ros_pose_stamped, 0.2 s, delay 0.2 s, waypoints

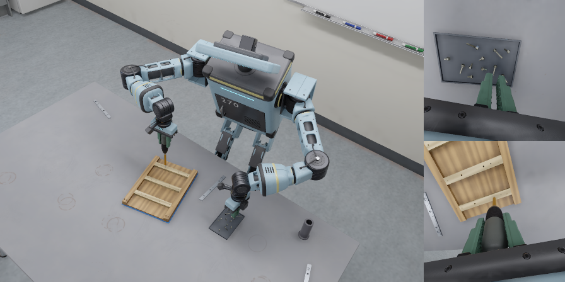R 447 -205 951, -1 0 -100, 0 -100 0, 31. L 524 210 806, 0 0 -100, -97 23 0, 9. Base. Camera 1486 517 2212, -65 -30 -70, -48 87 7
right_pose: {position: {x: 0.4473, y: -0.2053, z: 0.9513}, orientation: {x: -1.000, y: -0.001, z: 0.004, w: 0.002}}
right_gripper: {position: 0.0306}
left_pose: {position: {x: 0.5238, y: 0.2095, z: 0.8061}, orientation: {x: 0.619, y: -0.786, z: 0.001, w: 0.001}}
left_gripper: {position: 0.0091}
base: {forward: 0.0000, left: 0.0000, turn_left: 0.000}

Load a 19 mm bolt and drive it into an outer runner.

right_pose: {position: {x: 0.4474, y: -0.2053, z: 0.9492}, orientation: {x: -1.000, y: -0.005, z: 0.005, w: 0.002}}
right_gripper: {position: 0.0000}
left_pose: {position: {x: 0.5234, y: 0.2090, z: 0.8064}, orientation: {x: 0.619, y: -0.785, z: 0.003, w: 0.002}}
left_gripper: {position: 0.0096}
base: {forward: 0.0000, left: -0.0001, turn_left: 0.000}
